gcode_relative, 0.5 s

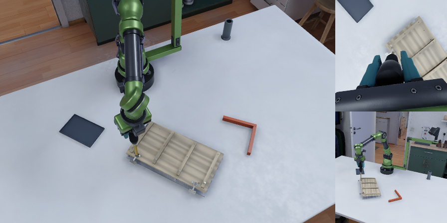R 365 -145 197, -28 -2 -96, -10 100 0, 39. Camera 854 -260 967, -53 26 -81, 45 90 0

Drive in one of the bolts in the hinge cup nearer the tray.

G91 G1 X-11.6 Y13.6 Z-1.8 A-5.0 B-2.3 C0.1 S0.1
